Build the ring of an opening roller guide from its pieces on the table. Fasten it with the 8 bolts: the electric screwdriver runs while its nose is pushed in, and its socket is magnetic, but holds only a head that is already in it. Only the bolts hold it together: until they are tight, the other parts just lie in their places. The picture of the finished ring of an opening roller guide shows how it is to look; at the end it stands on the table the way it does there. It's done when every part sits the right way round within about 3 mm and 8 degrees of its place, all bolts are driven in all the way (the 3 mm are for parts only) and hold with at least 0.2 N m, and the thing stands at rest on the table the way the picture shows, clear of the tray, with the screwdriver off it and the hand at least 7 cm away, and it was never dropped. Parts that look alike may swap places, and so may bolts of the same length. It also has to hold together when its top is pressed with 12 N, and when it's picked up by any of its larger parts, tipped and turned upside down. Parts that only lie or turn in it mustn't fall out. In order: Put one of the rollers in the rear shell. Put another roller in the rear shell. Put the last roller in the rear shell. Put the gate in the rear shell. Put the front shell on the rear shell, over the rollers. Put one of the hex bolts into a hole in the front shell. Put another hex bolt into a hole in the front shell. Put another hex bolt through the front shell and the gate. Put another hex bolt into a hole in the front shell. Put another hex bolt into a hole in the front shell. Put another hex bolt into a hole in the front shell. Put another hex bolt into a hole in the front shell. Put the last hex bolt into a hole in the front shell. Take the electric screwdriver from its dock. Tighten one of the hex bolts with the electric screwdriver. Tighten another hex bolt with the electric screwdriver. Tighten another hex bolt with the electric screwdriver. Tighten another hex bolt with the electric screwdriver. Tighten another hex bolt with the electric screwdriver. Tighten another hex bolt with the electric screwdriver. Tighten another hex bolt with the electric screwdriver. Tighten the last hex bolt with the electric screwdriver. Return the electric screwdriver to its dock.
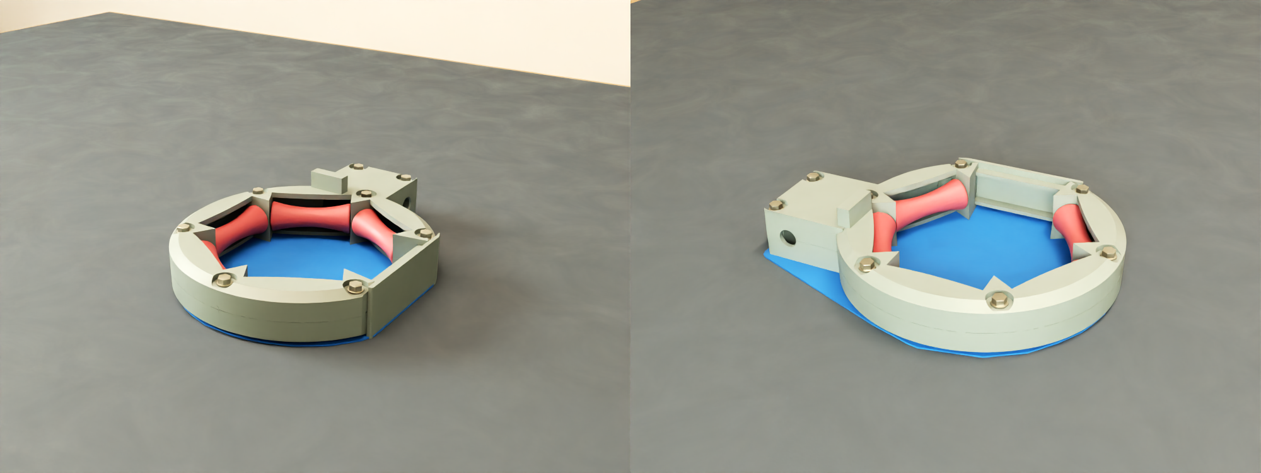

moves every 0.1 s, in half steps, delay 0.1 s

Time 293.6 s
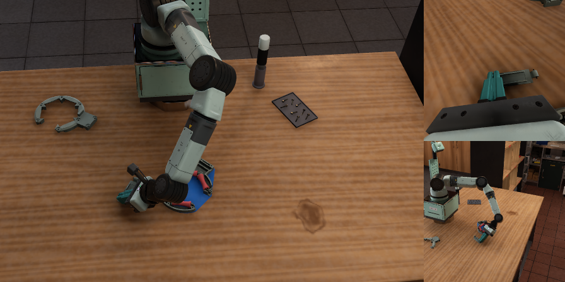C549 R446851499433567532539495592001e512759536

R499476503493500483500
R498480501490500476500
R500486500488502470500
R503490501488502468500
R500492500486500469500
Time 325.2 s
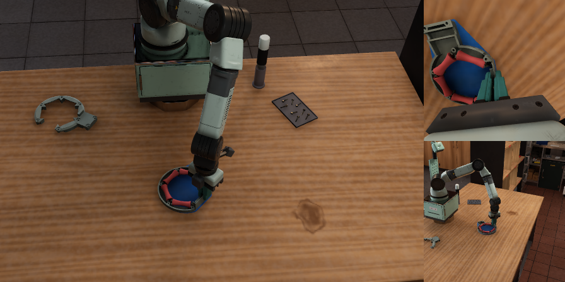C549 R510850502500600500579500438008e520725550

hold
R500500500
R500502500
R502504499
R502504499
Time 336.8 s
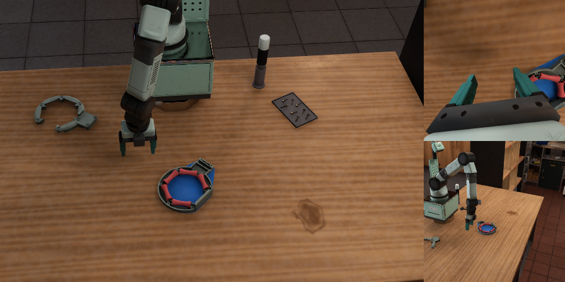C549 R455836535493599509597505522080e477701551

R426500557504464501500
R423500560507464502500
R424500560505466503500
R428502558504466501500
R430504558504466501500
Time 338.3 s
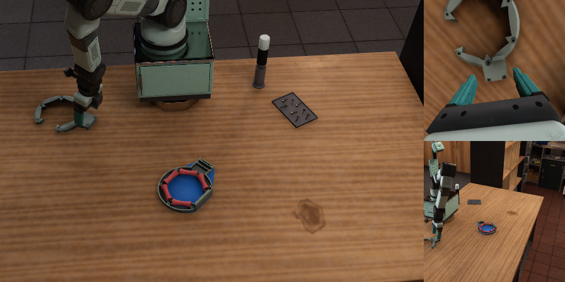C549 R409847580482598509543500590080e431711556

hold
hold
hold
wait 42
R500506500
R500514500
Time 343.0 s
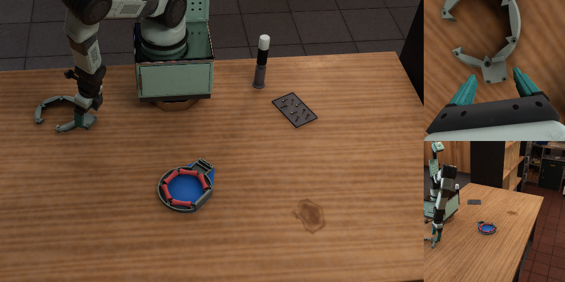C549 R409849580481598509543500590080e430714554

R500524500
R501528502
R501524502
R498516501
R500508500
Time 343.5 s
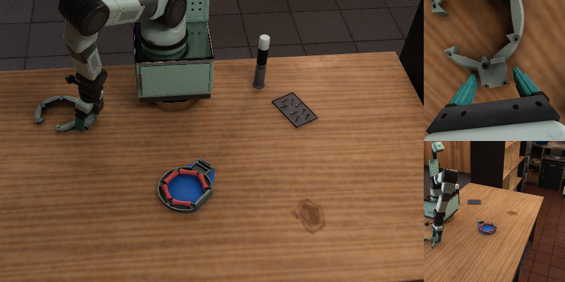C549 R409855581481598509543500590080e428720552

R500502500
R500500500502500499500
R500500500502500499460
R500500500500500500460
R500500500500500500460
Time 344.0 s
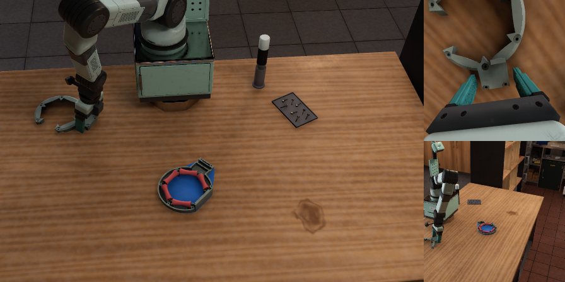C549 R409856581481598509543500590074e428721551

R501500502500500500460
R500500500500500500490
R500500500500500500490
R500500500500500500490
hold
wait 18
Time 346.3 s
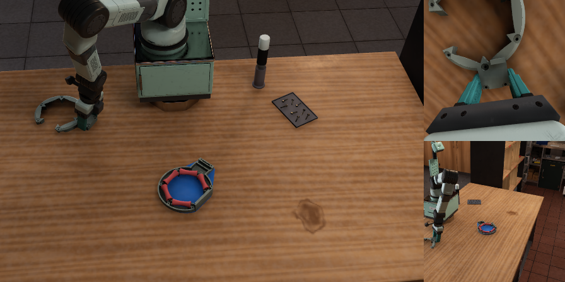C549 R409856581482598509543500590057e428721551

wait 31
R500498500
R499490498
R502480493500498500500
R507464481500494500500
R514452464500488500500
R522448443500478500500
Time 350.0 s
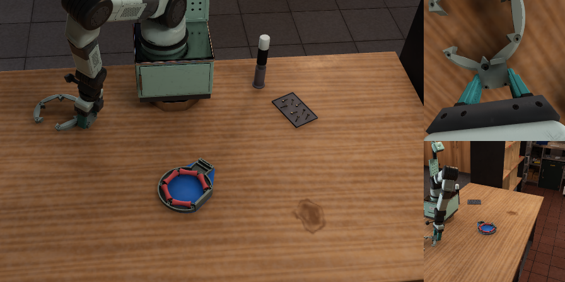C549 R410850578481598508541500591057e431716553

R533446426500470500500
R545452423500468500500
R557462423500468500500
R568474430500468500500
R578482435500466500500
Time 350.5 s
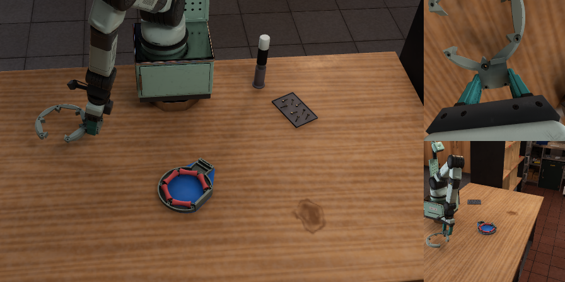C549 R422838558480598503514500599057e450701554

R584486442500466500500
R589490444500466500500
R591492448500468500500
R594494447500466500500
R594498451500466500500
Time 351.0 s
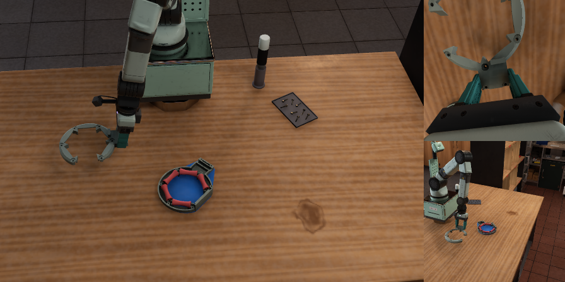C549 R448834541480598496478499598057e478698554

R594500458500468500500
R600500458498466501500
R602500464498466501500
R601502468500466500500
R597506476500468500500
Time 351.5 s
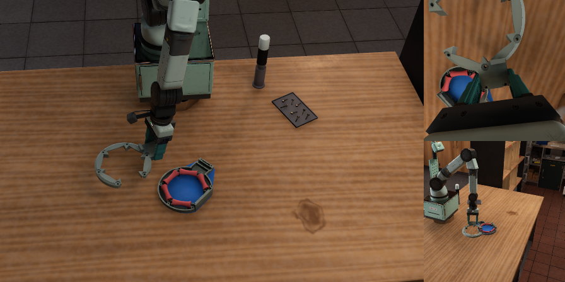C549 R475835531482598490449499586057e497699557

R603508486500466500500
R603510501500466500500
R602514516499468498500
R589520522499472498500
R568528523500478500500
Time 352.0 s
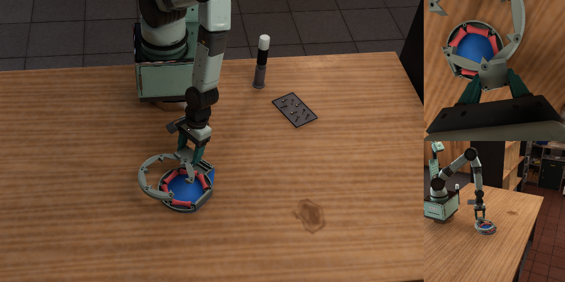C549 R499838531486598485428500569057e511701561

R545532515500488500500
R521530508
R508526504500498500500
R501518502
R500508500
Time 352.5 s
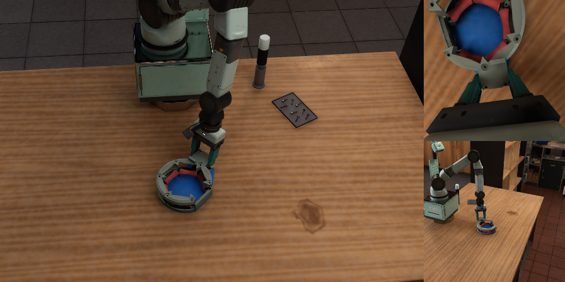C549 R508845534487598485422499562057e522708563

hold
R500500500498500501500
hold
hold
hold
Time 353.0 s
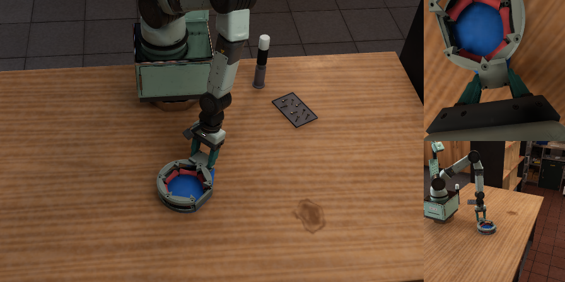C549 R508846534487598484422500562057e523710563

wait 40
R500502500
R502504499502500499500
R502506499
hold
R500504500
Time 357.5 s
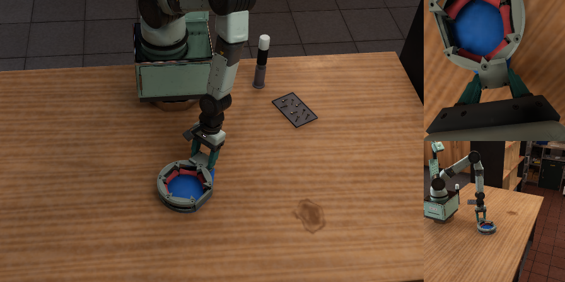C549 R508847534487598485422499562057e523710562

R499504498
R501504497
R502504499
hold
R500502500
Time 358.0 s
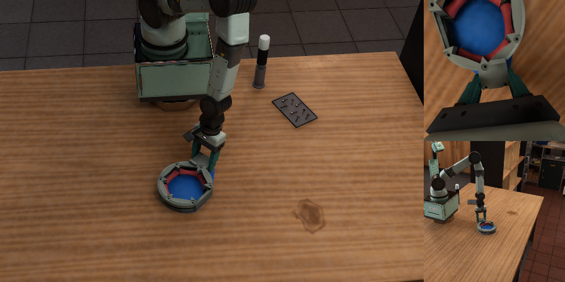C549 R508848534487598485422499562057e523711561

R500502500
R500502500
R500502500
R500502500
R500502500
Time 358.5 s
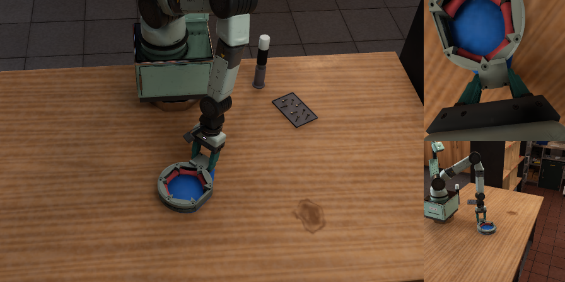C549 R508849534487598485422499562057e524712561

R500502500
R500504500
hold
R500502500
R500504500
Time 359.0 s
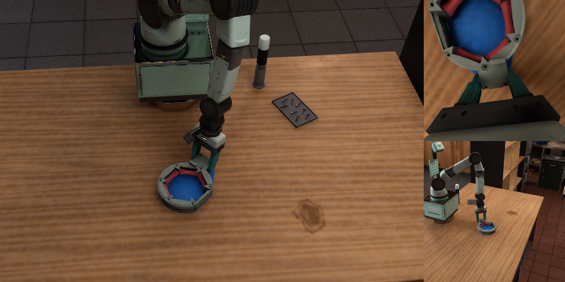C549 R508850534487598485422499562057e524713561

R500504500
R500504500
R500504500
R500504500
hold
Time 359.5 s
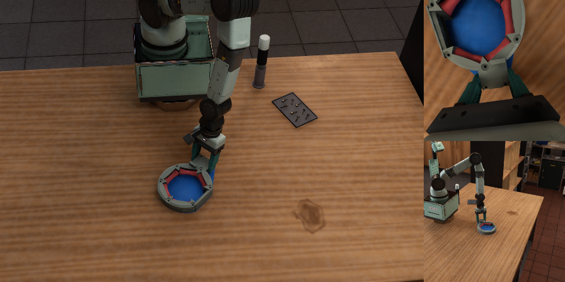C549 R508851534487598485422499562057e525714560

hold
hold
hold
hold
hold
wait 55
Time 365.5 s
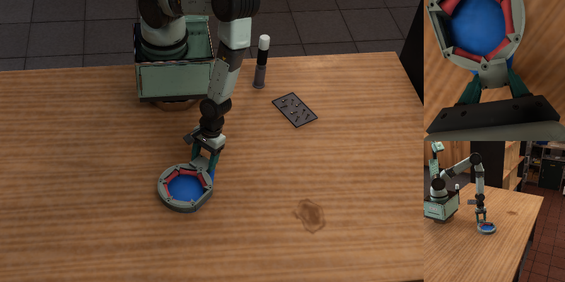C549 R508851534487598484422500562057e525714560

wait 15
R500502500500500500523
hold
hold
hold
hold
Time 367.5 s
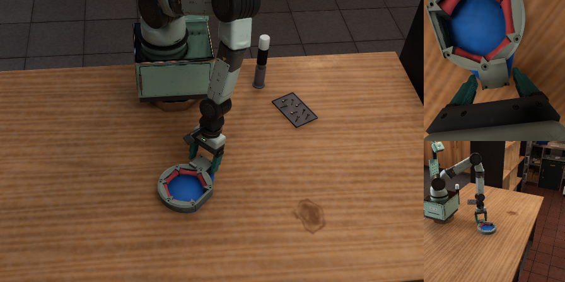C549 R508851534487598484422500562080e525715560

hold
R500498500
R500490500
R501480502
R504466507
R515454514501502497460
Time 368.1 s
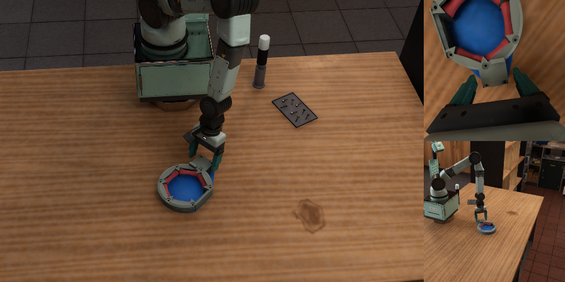C549 R508848534487598484422500563080e524712561

R534450529503504497460
R554456544503504497460
R568470556503504497460
R579484565503506497468e536484562
R582494566503506497500
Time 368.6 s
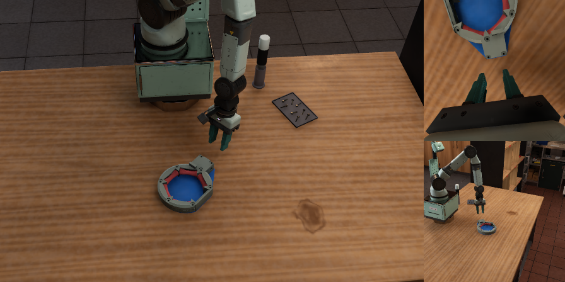C549 R522837545489599487424500565030e524701573

R587498569505506496500
R584500568505506496500
R584500568503506497500
R582502566503506497500
R582502566505506496500
